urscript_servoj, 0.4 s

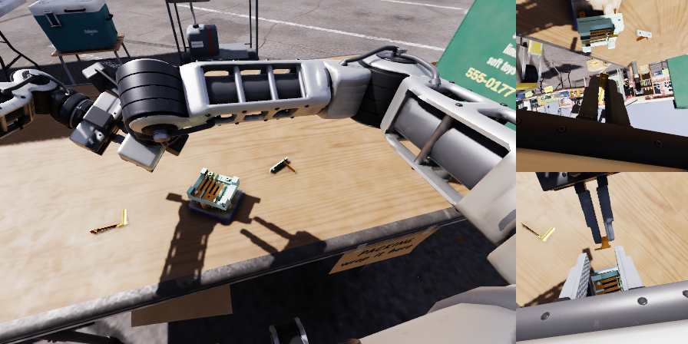R joints 82 11 -84 106 -134 82 36, 463 85 211, 59 27 -76, 73 -58 36, 34. L joints 78 32 -86 55 -39 87 58, 507 109 174, -34 -77 -54, 74 -57 36, 10. Torso joints 382. Base. Head -15 49. Camera 115 -20 492, 63 -17 -75, -26 -97 0
servoj([1.4340, 0.1852, -1.4576, 1.8484, -2.3353, 1.4394, 0.6331]) # right
rq_move(177) # right
servoj([1.3673, 0.5616, -1.4955, 0.9632, -0.6848, 1.5132, 1.0202]) # left
rq_move(233) # left
set_torso([0.382])
set_base([0.000, 0.000, 0.0000])
set_head([-0.2627, 0.8553])

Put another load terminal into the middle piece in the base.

servoj([1.4088, 0.1813, -1.4783, 1.7950, -2.3602, 1.3849, 0.6018]) # right
rq_move(238) # left
